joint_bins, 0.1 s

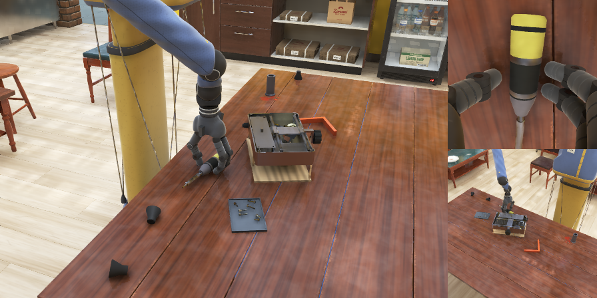R joints 61 76 -112 115 -45 -26 131, 407 -508 27, 0 0 -100, 98 -19 0, 52, tips 0 -38 176, 15 37 178, -15 36 178. Torso joints 921. Base. Camera 870 -1639 757, -30 82 -48, 94 35 1

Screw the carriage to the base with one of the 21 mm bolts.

128 128 128 128 128 128 128 84 128 130 128 128 125 128 128 126 128 128 128 128 128
